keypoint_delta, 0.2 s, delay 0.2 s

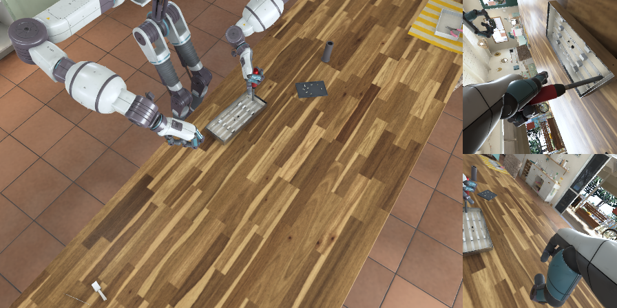R -169 1185 746, 0 100 0, 100 0 -8, 17, tips 25 32 133, 26 85 135, 9 55 93. L 169 1303 1169, 87 40 -27, 30 0 95, 0, tips 84 -118 98, 32 -40 84, 7 -40 73. Base. Camera 1469, 0 86 51, 100 0 0

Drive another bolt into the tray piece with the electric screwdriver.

R500500500t500500500i500500500m500499500 L504496488498506507498508507t499501501i500498495m500493497 B500500500
